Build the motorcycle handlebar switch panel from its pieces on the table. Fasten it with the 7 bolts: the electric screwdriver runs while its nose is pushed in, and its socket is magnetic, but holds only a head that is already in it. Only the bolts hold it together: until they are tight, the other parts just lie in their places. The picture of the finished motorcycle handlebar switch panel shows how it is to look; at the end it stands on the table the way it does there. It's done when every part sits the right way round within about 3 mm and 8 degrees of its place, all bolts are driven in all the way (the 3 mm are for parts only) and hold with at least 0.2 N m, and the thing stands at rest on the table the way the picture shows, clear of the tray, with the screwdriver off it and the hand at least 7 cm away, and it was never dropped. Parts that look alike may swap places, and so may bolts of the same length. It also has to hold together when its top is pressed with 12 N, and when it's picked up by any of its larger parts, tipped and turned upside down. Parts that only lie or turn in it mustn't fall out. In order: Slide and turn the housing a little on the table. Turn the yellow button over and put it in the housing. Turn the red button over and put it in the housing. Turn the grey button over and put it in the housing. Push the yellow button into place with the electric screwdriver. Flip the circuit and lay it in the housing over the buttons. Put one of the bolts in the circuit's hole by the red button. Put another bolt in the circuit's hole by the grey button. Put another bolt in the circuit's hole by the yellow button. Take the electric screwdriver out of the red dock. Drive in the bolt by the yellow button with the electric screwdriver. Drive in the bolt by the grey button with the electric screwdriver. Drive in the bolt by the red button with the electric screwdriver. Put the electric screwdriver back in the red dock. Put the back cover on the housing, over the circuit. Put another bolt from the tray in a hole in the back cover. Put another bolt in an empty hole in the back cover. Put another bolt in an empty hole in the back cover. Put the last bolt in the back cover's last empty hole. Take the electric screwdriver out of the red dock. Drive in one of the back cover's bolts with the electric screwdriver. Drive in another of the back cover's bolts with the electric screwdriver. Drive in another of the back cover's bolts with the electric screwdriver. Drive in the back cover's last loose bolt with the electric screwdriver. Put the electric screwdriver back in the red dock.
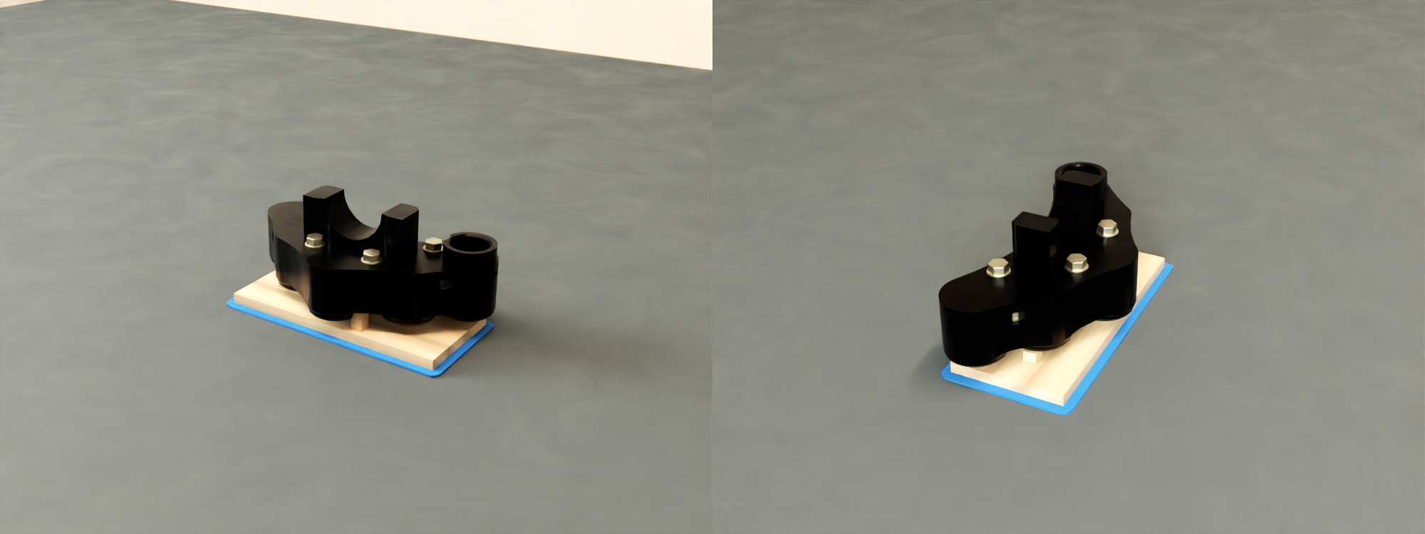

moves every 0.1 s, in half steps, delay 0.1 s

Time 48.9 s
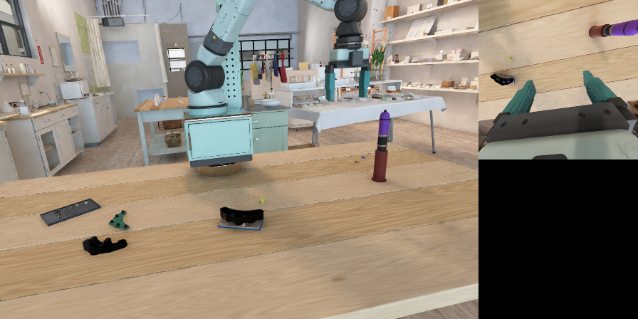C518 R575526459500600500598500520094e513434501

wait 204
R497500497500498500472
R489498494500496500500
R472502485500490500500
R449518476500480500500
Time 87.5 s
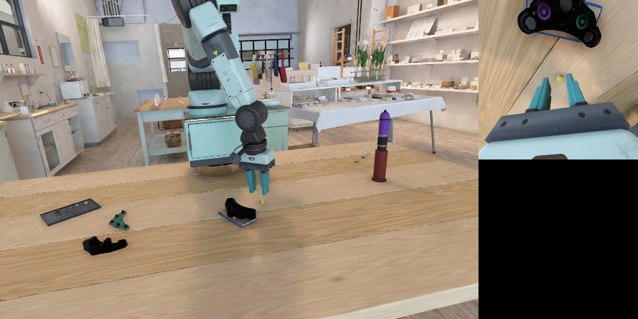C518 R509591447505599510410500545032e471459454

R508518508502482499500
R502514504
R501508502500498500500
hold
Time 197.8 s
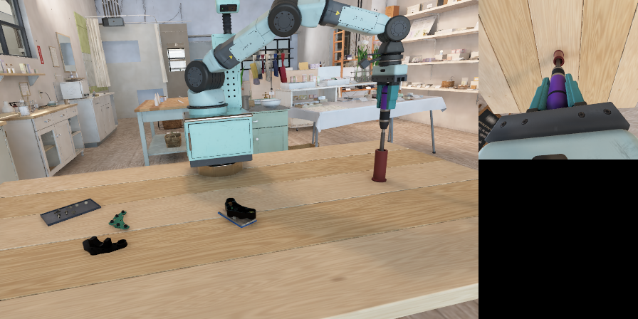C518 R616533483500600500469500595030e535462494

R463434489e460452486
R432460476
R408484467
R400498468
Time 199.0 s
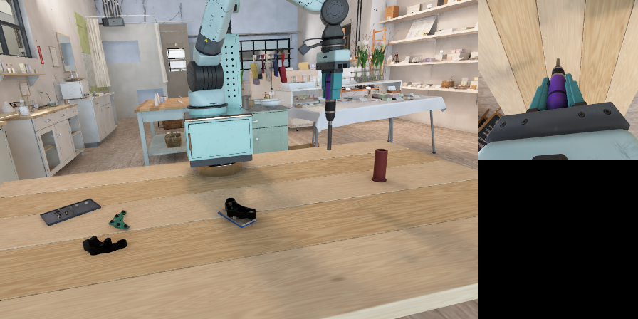C518 R558527465500600500469500595030e492430488

R399508466
R399510464
R397512465
R392512465e443486509
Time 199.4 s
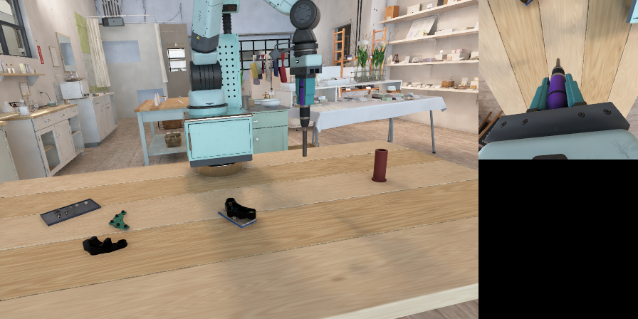C518 R539529458501600500469500595030e479425491

R397512467
R399516464
R399518464
R399518466
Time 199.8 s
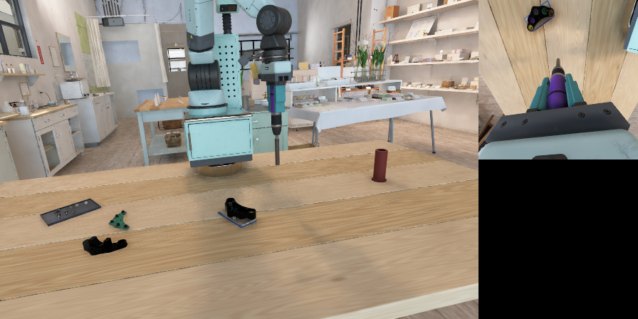C518 R518533451501600500469500595030e469423493

R399516466
R402514467
R410518470
R425524475
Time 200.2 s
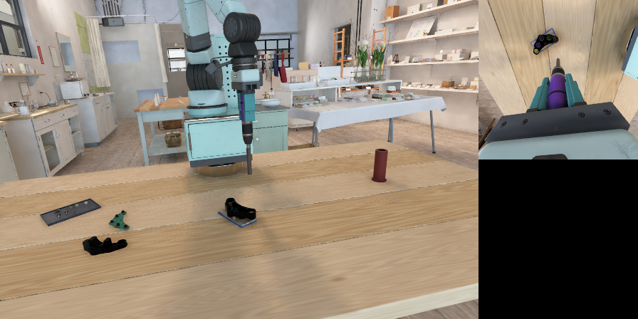C518 R496537444501600500469500595030e461423493

R443530483
R465532489
R484528494
R497520497
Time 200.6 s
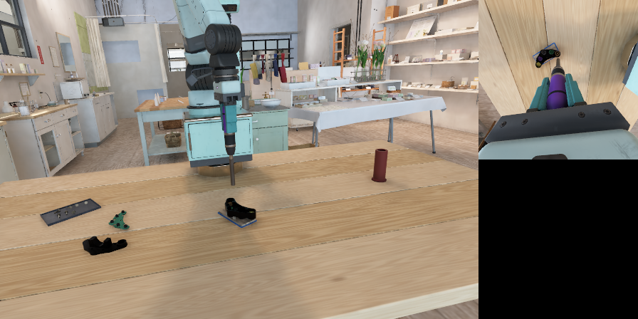C518 R489543442501600500469500595030e457425489

hold
hold
hold
hold
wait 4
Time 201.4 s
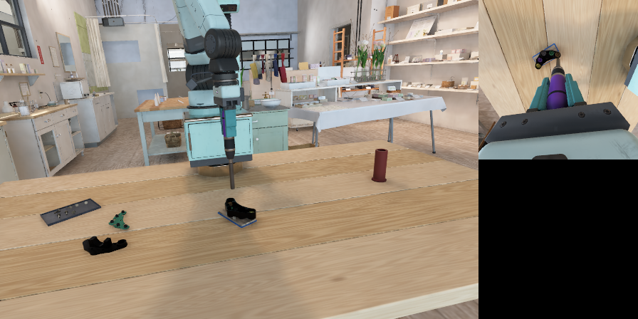C518 R489544442500600500469500595030e457426488

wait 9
R499504498
R495512498
R492520497
R490524498
R493522499
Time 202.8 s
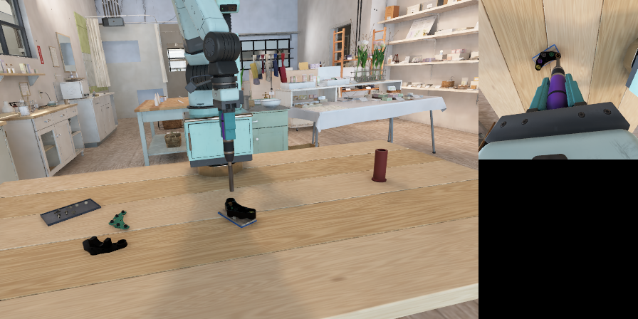C518 R488548442500600500469500595030e457428485

R495520498
R499514498
R499508498
R499504498
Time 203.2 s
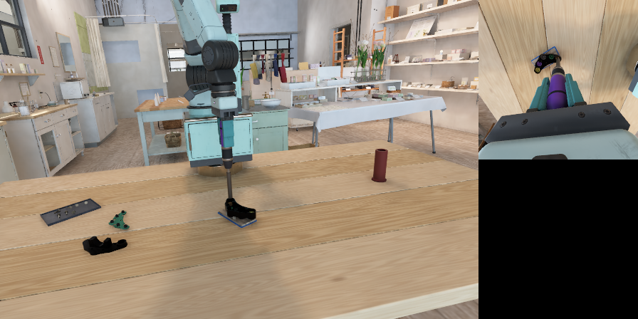C518 R487552441500600500469500595030e457429483

hold
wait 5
R500500500
R500504500
R501508502
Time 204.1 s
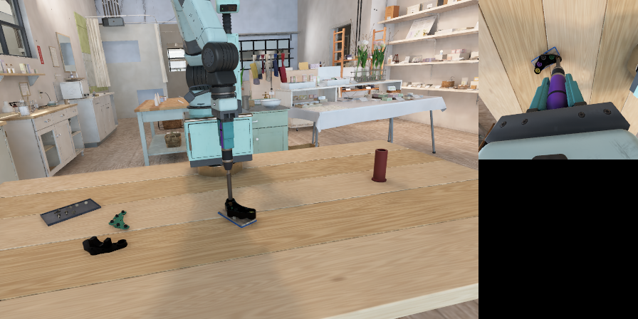C518 R487552441500600500469500595030e457430482

R501510502
R503510501
R503508501
R503506501
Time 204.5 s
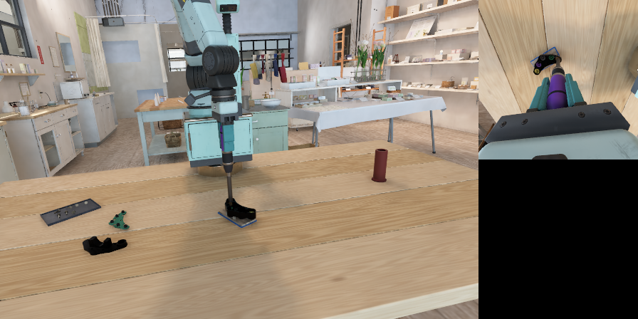C518 R488555441500600500469500595030e458431481

R500504500
R500504500
R500504500
R500498500
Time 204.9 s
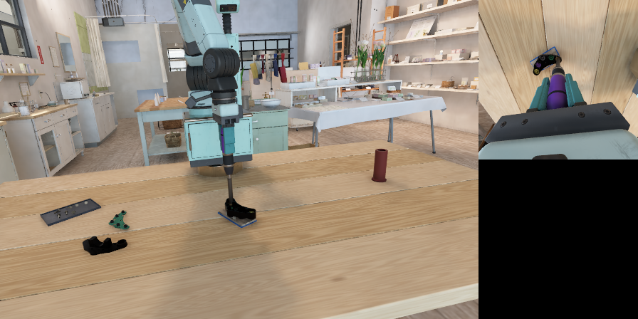C518 R488556441500600500469500595030e458431480

hold
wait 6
R500500500
R500504500
R498506501
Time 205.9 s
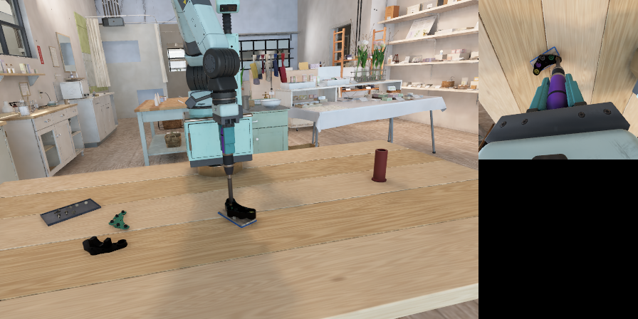C518 R488556441500600500469500595030e458431480

hold
R498502501
R500502500
R502504499
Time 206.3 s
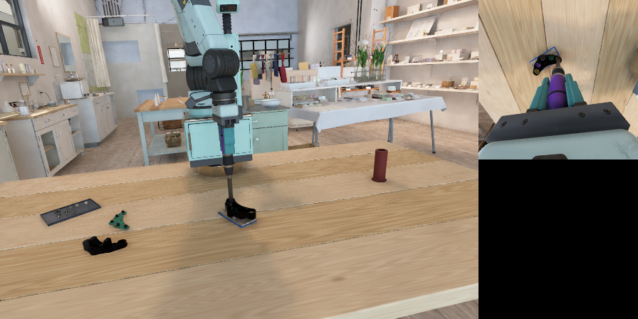C518 R487556441501600500469500595030e458431480

R501504497
hold
R500502500
hold
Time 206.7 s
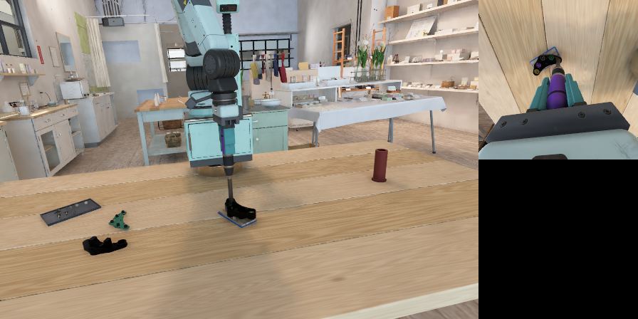C518 R488556441500600500469500595030e458432479

R501502502
hold
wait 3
R498500501
R498496501
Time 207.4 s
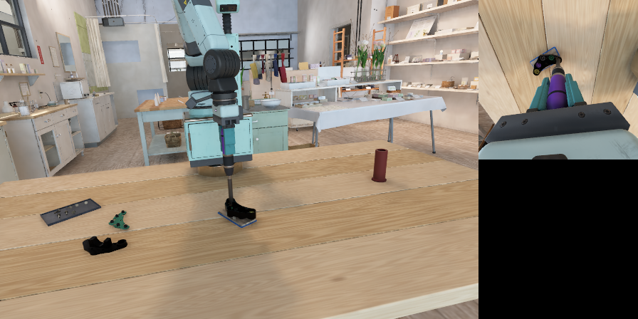C518 R488556441500600500469500595030e458431480

R498492501
R500488500
R499488498
R499490498
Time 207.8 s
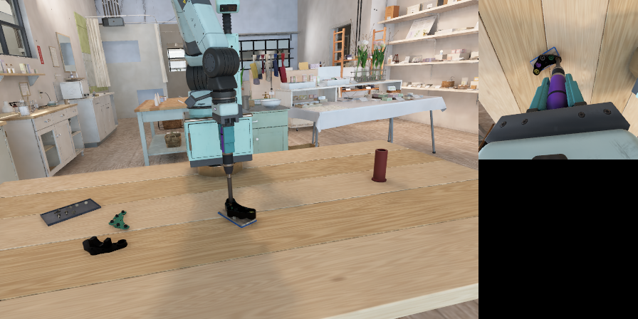C518 R487554441500600500468500595030e458431481

hold
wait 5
R500500500
R501502502
R501504502
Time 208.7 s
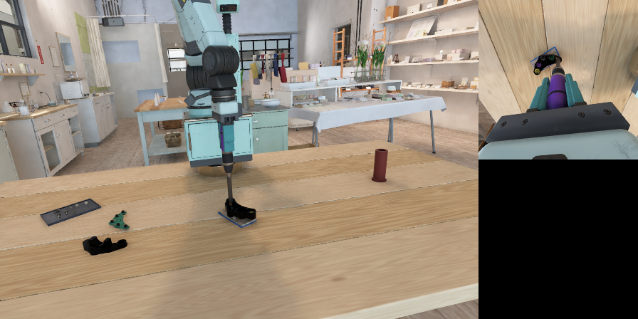C518 R487554441500600500469500595030e458430481

R501504502
R500504500
R500504500
R500504500
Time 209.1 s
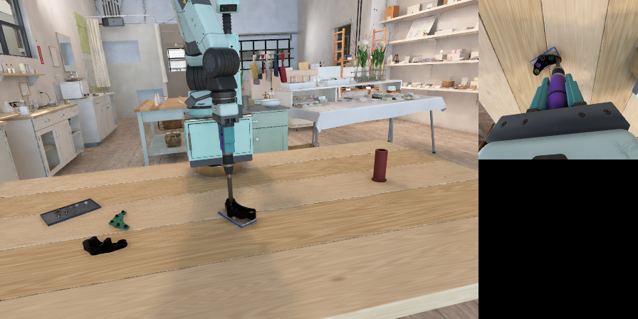C518 R487556441500600500469500595030e458431480

R500504500
R500506500
R501504502
R500498500
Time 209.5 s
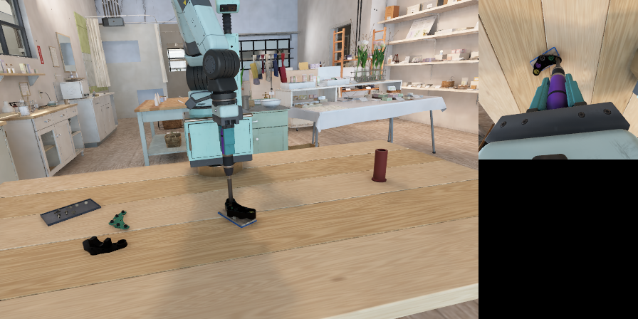C518 R487556441500600500469500595030e458431480

hold
hold
hold
hold
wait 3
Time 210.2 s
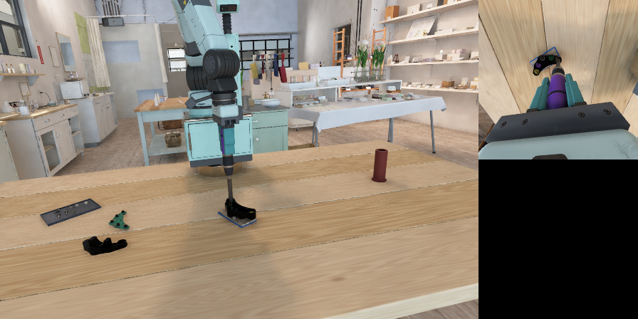C518 R487556441500600500469500595030e458431480

R499492503
R499480503
R503470497
R509466490
R516474480
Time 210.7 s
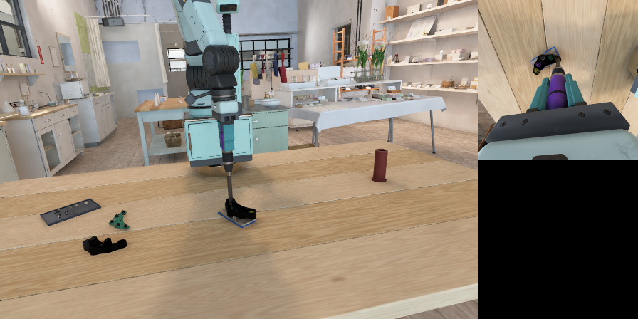C518 R488552441500600500469500595030e457429483

R525488466
R532498457
R535500453
R533500454
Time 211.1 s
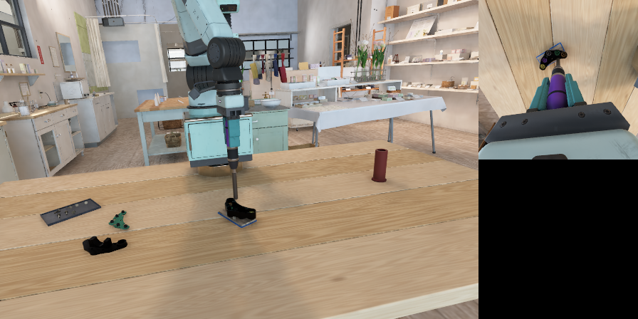C518 R493550434500600500469500595030e459432478

R533498458
R529498464
R526498468
R520502474
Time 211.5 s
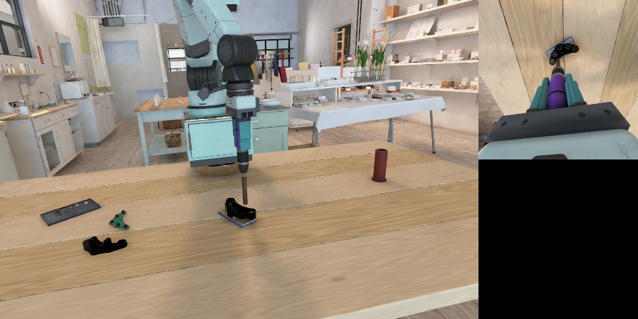C518 R499550426500600500469500595030e462437473

R513506484
R507510491
R502508495
hold
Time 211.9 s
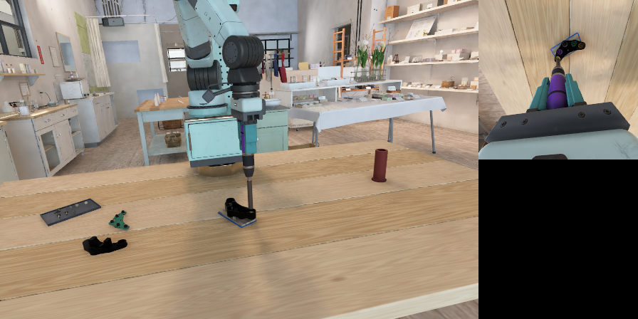C518 R502552422500600500469500595030e463439470

R500500500
hold
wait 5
R500502500
R500506500
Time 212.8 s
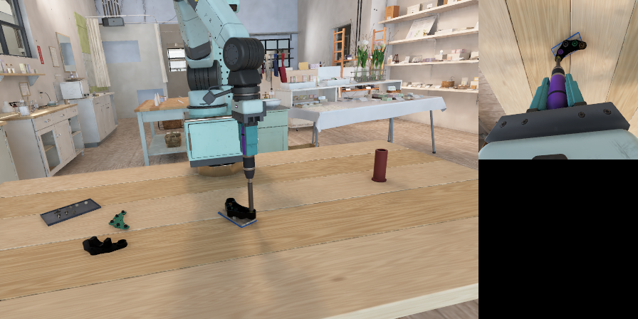C518 R502552422500600500469500595030e463439470

R499510503
R499508503
R501508502
R500506500
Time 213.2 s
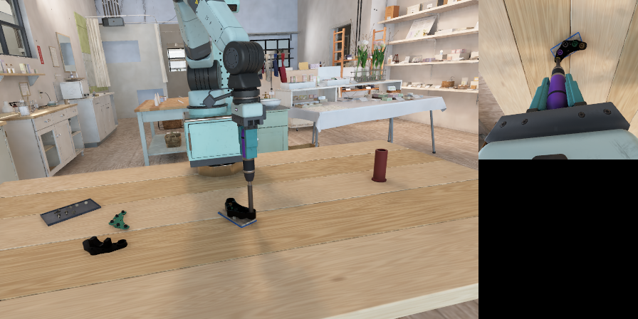C518 R502554422500600500468500595030e464440469

R500506500
R500496500
hold
hold
